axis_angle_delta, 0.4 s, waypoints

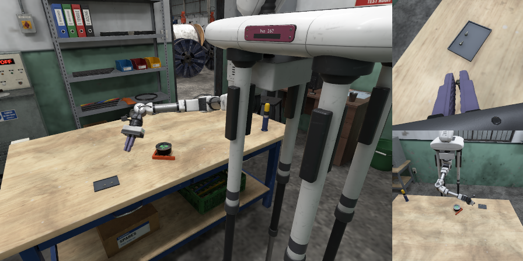R 665 378 122, -42 58 -70, 80 59 1, 8. Base. Camera -361 636 678, 75 -50 -42, -56 -83 -2

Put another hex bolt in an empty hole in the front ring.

position: 3.8 -13.0 -0.4; rotation: 0.81 0.59 -0.05 26.9; gripper: 0.0
